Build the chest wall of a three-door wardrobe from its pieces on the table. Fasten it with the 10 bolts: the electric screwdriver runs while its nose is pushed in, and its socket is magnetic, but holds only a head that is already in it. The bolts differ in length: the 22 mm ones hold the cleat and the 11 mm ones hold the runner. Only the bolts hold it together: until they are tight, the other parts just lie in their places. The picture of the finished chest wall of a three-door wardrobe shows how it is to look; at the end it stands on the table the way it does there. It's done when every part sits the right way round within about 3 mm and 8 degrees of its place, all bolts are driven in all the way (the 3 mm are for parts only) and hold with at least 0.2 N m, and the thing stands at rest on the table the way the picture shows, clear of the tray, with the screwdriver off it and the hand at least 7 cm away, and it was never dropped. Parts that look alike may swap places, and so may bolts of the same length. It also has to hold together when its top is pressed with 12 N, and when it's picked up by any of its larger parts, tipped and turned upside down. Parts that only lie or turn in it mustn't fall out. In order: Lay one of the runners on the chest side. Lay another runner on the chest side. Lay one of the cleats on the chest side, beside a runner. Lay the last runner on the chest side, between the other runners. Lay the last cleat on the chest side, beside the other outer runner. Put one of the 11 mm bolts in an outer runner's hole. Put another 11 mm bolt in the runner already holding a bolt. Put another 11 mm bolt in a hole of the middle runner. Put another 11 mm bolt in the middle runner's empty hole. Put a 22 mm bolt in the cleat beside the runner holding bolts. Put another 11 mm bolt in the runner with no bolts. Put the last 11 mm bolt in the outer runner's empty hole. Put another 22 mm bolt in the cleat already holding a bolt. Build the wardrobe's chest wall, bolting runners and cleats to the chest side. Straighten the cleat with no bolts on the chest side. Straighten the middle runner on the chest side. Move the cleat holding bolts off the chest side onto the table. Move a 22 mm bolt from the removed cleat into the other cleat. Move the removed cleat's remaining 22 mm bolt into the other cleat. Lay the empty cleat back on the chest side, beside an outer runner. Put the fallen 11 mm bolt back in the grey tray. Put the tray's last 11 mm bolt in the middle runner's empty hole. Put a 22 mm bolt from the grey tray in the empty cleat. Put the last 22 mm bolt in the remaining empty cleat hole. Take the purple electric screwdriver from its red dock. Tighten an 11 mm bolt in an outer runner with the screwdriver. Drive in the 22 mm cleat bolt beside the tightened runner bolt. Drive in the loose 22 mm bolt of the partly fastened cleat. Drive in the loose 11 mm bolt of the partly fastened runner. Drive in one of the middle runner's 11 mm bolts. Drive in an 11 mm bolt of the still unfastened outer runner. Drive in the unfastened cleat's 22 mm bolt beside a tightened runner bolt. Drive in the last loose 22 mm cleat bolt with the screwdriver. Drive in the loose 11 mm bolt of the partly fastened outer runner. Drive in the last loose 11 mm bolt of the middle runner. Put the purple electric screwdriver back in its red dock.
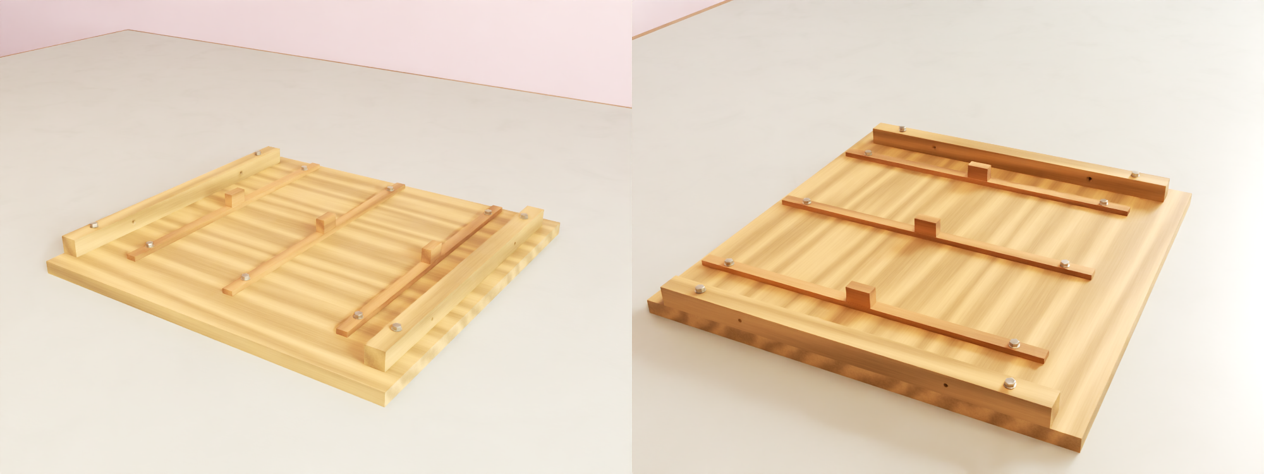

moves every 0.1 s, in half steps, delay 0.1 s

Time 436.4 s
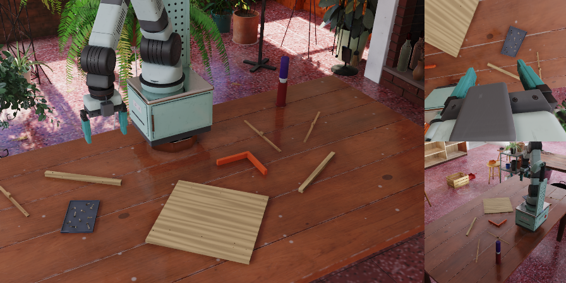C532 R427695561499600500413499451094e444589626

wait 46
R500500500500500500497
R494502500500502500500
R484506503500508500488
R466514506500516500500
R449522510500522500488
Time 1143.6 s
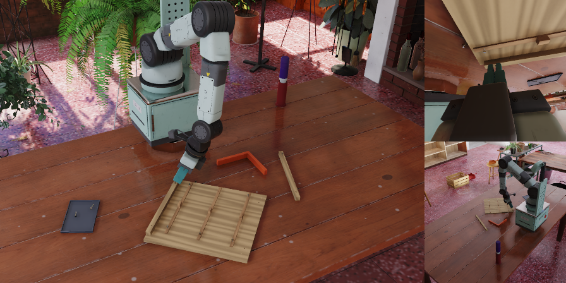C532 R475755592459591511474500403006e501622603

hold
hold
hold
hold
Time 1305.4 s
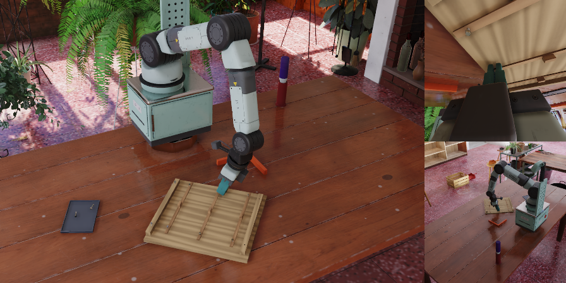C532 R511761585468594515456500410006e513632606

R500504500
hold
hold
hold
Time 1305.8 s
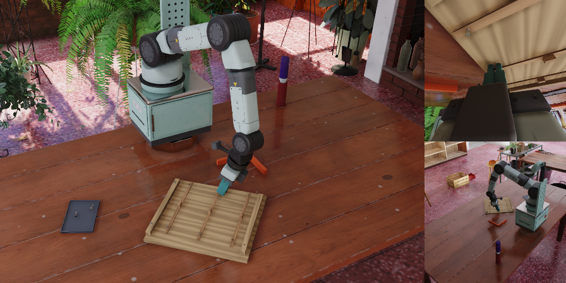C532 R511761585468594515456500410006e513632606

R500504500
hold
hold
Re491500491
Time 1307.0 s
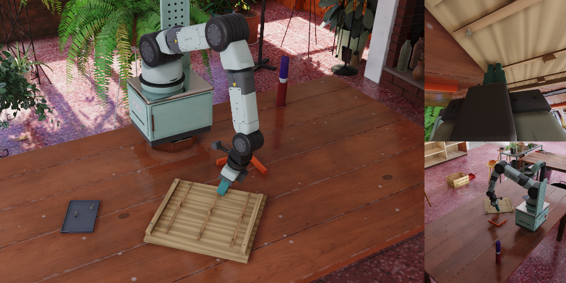C532 R511761585468594515456500410006e512632605

hold
hold
hold
hold
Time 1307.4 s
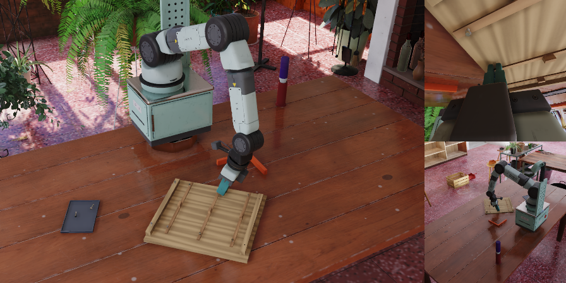C532 R511761585468594515456500410006e512632605

hold
hold
hold
hold
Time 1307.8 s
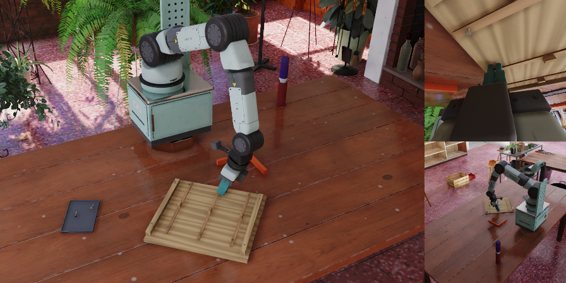C532 R511761585468594515456500410006e512632605

hold
hold
hold
hold
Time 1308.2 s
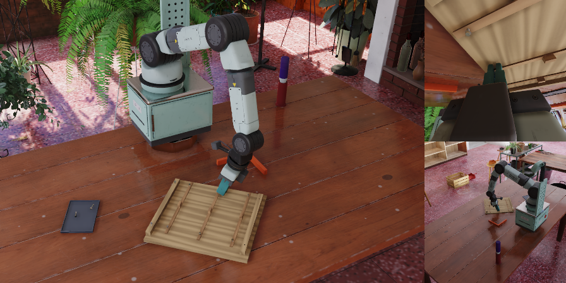C532 R511761585468594515456500410006e512632605

hold
hold
hold
hold
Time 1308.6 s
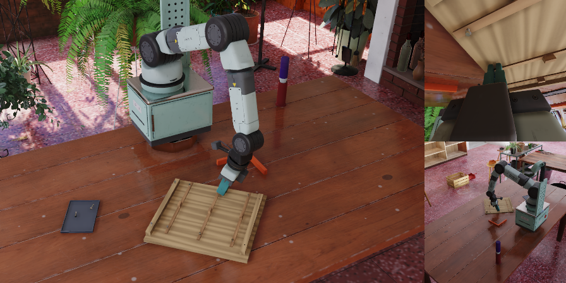C532 R511761585468594515456500410006e512632605

hold
hold
hold
hold
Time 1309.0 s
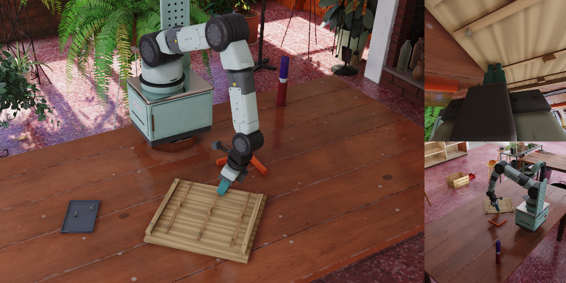C532 R511761585468594515456500410006e512632605

hold
hold
hold
hold
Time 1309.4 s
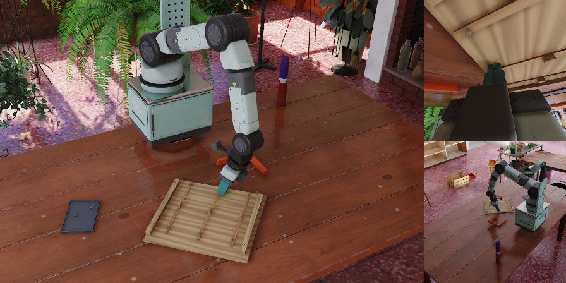C532 R511761585468594515456500410006e512632605

hold
hold
hold
hold
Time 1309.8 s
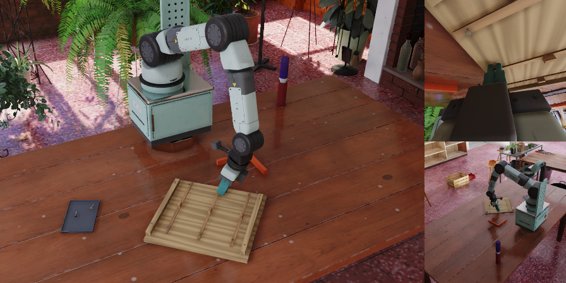C532 R511761585468594515456500410006e512632605

hold
hold
R500502500
R500500500500500500514
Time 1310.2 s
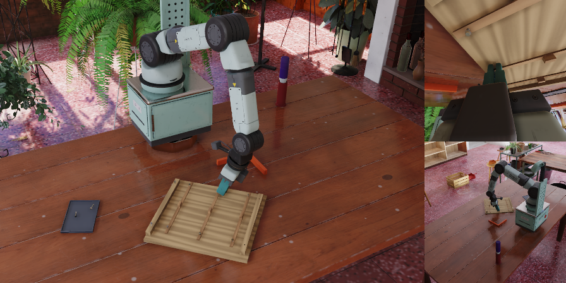C532 R511761585468594515456500410006e512632605

R500500500500500500508
hold
hold
R500496502
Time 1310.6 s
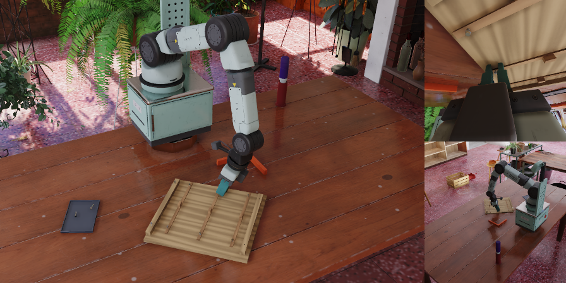C532 R511761585468594515456500410014e512632605

R500486502
R498472500500502500500
R490458497498508498500
R480452495498518496500
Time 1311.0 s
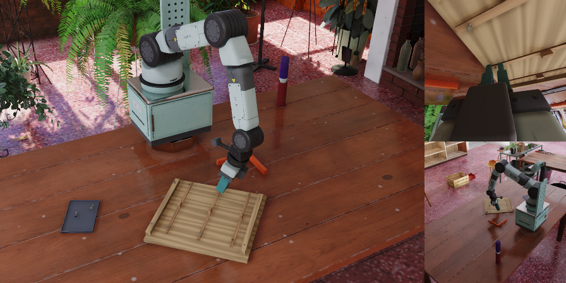C532 R510757585469594516455500411014e511629606

R469460492498528494500
R465472490496536494500
R463484491496538494500
R465488492496538494500
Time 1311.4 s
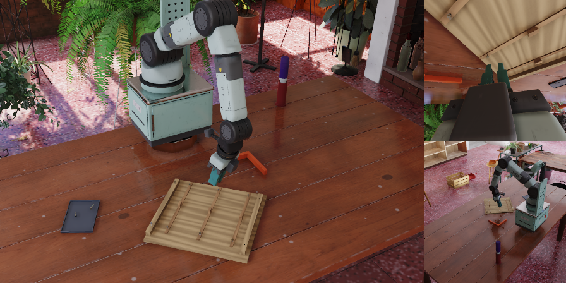C532 R504750584476595518437499422014e503621605

R465492492496538494500
R465492490494538494500
R465494490494538496500
R467496490494538496500
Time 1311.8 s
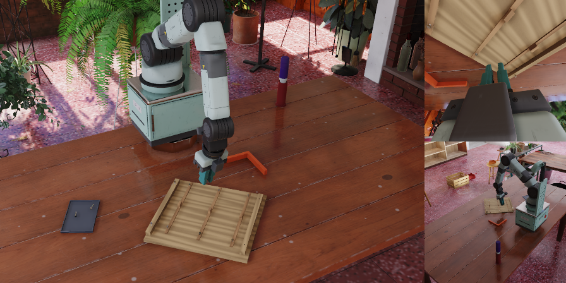C532 R496748582486597520418500443014e495617603

R467498492494538496500
R465498492492538497500
R463498493492536497500
R461496493494538498503
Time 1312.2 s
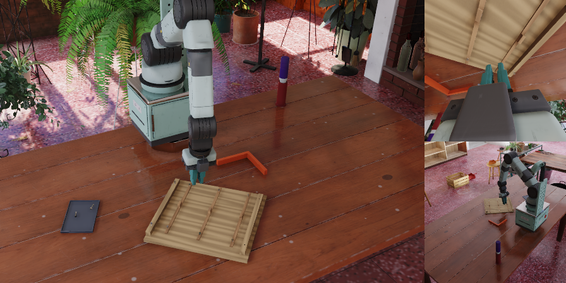C532 R489747580493598518405500468014e488615601

R461494493494538498500
R463494493492538499500
R461496493492538499496
R461496491492538501500
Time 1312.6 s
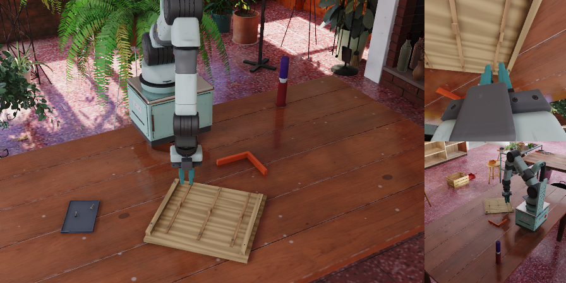C532 R481746579499599513400500495017e480612600

R461496491492538501500
R463498491492536501500
R463500491492538503500
R463500491492538503500
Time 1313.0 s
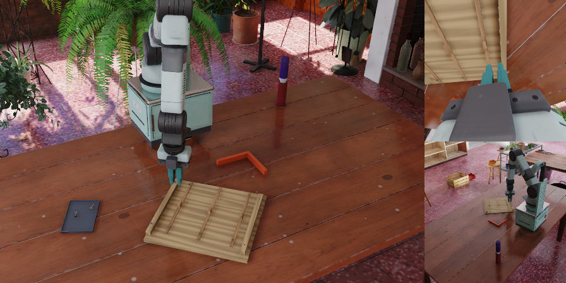C532 R473746577502600508402500522013e474611600

R465500490492538503500
R463500491492538503500
R463500491494538504500
R461500491494538504500
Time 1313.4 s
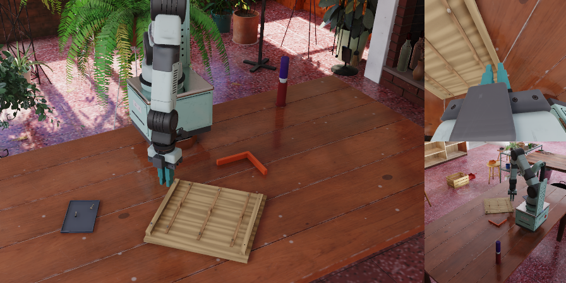C532 R466746575501600502412500548013e470610600

R465502490494536504500
R463502491492538507500
R465502492494538506500
R465502492494538506500
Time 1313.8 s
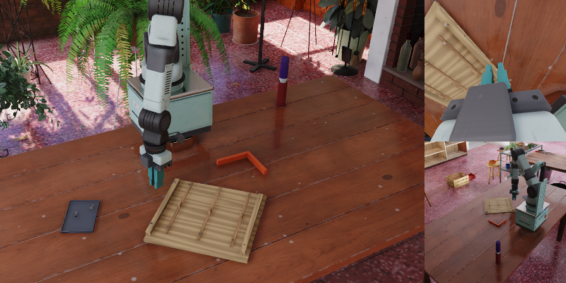C532 R458746573497600497429500570013e469610599

R463502491494538506500
R463502493496536506500
R463502491496538506500
R465500488496538506500
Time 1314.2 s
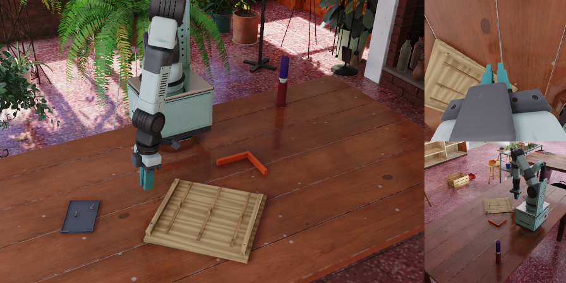C532 R450747572492600496451500587013e470611599

R463500489497538508500
R463502491497536508500
R465504492499538508500
R465502490499538508500
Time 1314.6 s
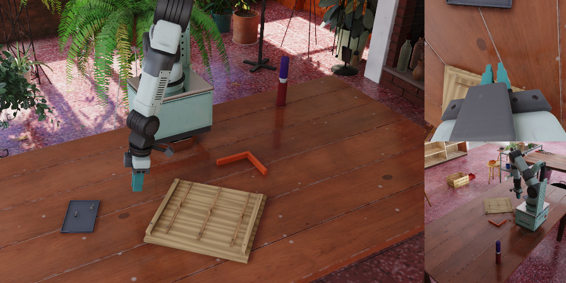C532 R443747569486599496476500597013e474614597

R465504490499538508500
R465502490499538508500
R465502490501538508500
R463502489501538508503
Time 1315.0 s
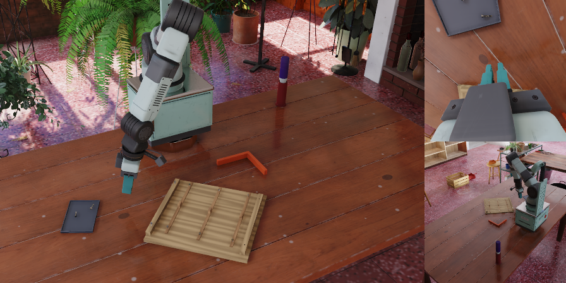C532 R436747567480598501504500600013e480620595

R463504491501536508500
R461504493503538510500
R461506493503538508496
R461506493503538508500
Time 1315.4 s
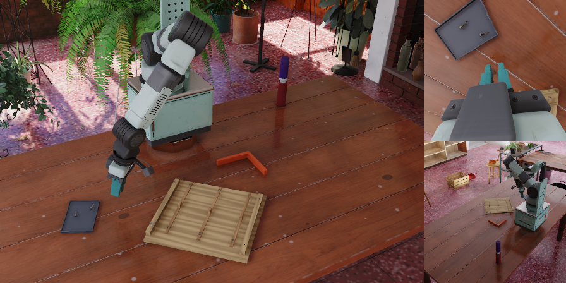C532 R428748566475596509531500595016e486628591

R463506493503536508500
R463506491505538508506
R461506491505538508500
R461508491504538506500
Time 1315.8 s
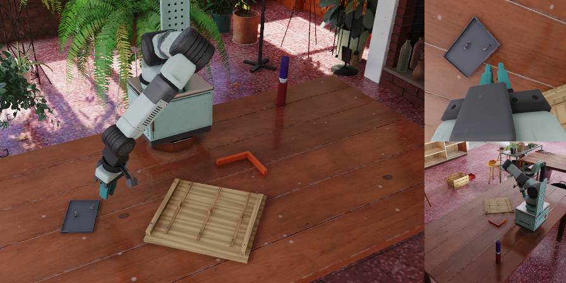C532 R420749564474595518556500583012e487638587

R461506493504538506500
R462506495506538506500
R464506495506536506500
R461508493506538506500
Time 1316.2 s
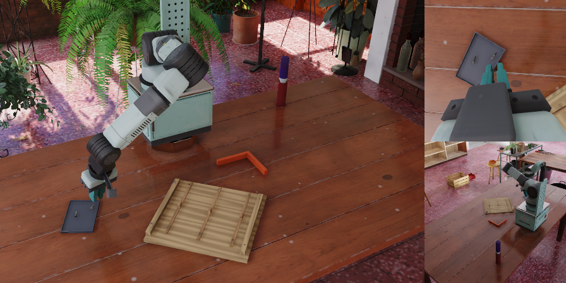C532 R412750562476593529577500564012e483648583

R463508491506538504500
R463508491506536504500
R463506493506536504500
R466506494506536504500
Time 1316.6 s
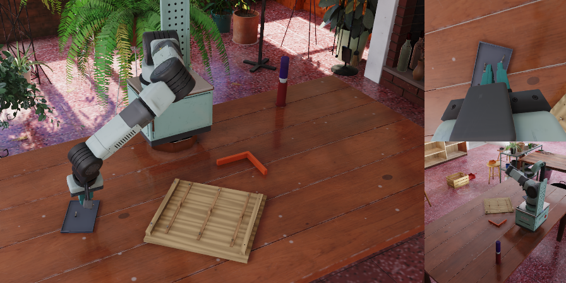C532 R404752561482590539591500541012e474658579

R466506494506534502500
R472508494504528502500
R482506495504520500500
R492502497502510500500
